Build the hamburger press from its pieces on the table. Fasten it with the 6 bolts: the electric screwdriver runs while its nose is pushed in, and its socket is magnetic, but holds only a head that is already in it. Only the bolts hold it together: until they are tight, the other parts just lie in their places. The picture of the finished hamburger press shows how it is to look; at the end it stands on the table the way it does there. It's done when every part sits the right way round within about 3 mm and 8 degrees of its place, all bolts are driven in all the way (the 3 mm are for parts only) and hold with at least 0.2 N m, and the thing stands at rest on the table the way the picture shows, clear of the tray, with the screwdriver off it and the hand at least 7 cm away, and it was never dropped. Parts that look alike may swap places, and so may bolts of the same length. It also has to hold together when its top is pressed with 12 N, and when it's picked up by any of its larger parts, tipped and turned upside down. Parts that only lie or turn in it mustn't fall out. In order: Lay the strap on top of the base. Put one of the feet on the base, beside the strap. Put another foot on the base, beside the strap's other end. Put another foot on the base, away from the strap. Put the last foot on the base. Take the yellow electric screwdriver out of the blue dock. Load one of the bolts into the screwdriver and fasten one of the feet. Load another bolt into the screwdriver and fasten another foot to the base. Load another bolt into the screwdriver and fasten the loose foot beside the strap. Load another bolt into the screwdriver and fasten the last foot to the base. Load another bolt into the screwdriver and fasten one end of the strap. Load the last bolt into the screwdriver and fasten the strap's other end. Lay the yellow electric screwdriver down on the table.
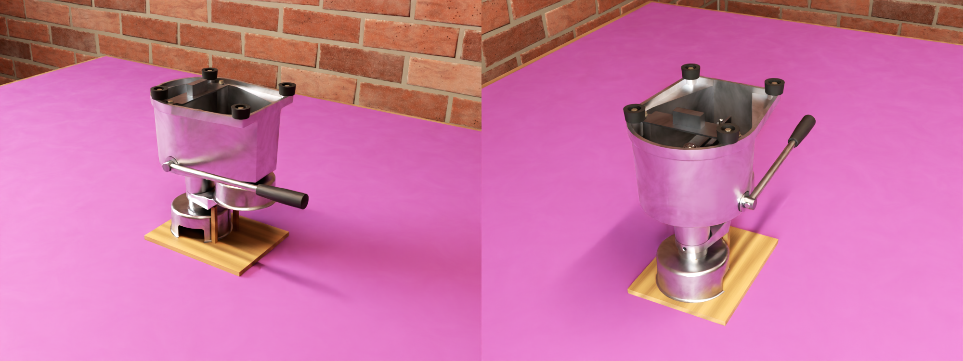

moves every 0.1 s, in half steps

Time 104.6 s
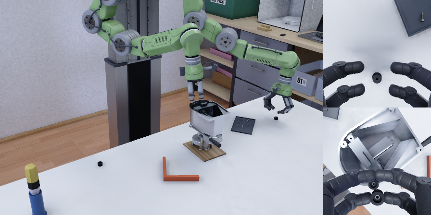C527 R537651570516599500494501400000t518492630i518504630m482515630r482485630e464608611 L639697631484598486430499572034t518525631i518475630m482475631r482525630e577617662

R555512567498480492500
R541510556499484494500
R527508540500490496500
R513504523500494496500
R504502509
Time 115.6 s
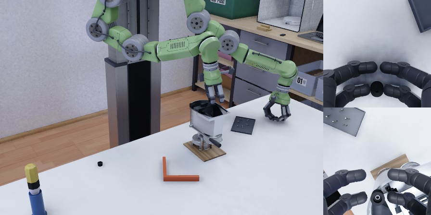C527 R556661583520598502507501400028t518478631i518522631m482522630r482477631e473613610 L639709631484598486430499572002t518510631i518493631m482483631r482517631e579620661

Lt500496500i500503500
Lt500496500
Lt500496500
Lt500500499i500503498m500502499r500497499
Lt500498497i500507496m500506497r500494497
Lt500496495i500511493m500510495r500490495
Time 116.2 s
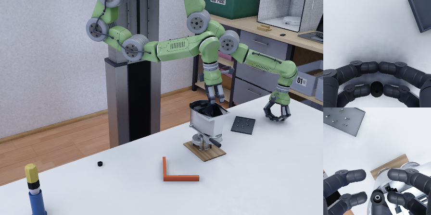C527 R556661583520598502507501400028t518478631i518522631m482522630r482477631e473613610 L639709631484598486430499572000t518507631i518495631m482484630r482516630e579620661

Lt500494495i500511493m500510495r500490495
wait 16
R498496501
R496492500 L496492502
R493484499 L496484500498500501500
R490474498501498497500 L492474497496500502500
